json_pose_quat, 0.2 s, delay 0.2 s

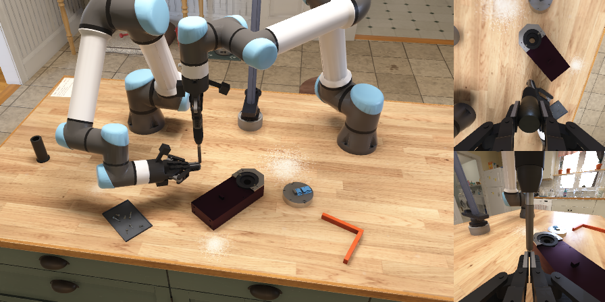R 410 -140 110, -49 85 -18, 86 50 0, 2. L 397 -117 297, 1 0 -100, 98 17 1, 30. Camera 1408 142 1025, -76 -13 -64, -16 99 -1
{"right": {"position": [0.410, -0.140, 0.110], "rotation": [0.555, -0.382, -0.666, -0.321], "gripper": 0.002}, "left": {"position": [0.397, -0.117, 0.297], "rotation": [0.002, 0.643, 0.766, 0.001], "gripper": 0.030}}

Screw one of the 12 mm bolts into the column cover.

{"right": {"position": [0.410, -0.141, 0.110], "rotation": [0.556, -0.382, -0.665, -0.321], "gripper": 0.000}, "left": {"position": [0.398, -0.118, 0.297], "rotation": [0.002, 0.555, 0.832, 0.002], "gripper": 0.000}}
